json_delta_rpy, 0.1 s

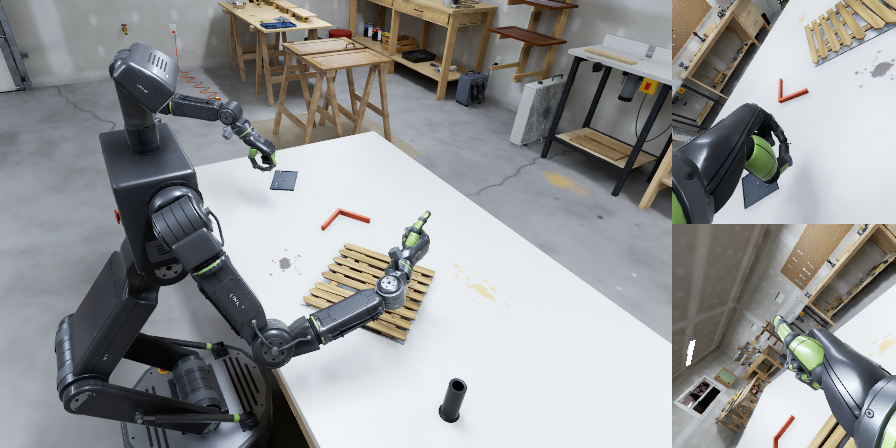R 586 -266 259, 25 96 11, 95 -26 15, 0, tips 68 94 79, 22 36 67, 6 32 58, -11 29 55, -27 36 68. L 402 291 172, 0 0 -100, -82 58 0, 0, tips 17 -40 106, 19 -52 108, 7 -44 69, -10 -41 61, -22 -40 56. Base. Camera -54 -1002 942, 41 70 -59, 88 -48 4

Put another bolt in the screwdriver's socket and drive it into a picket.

{}
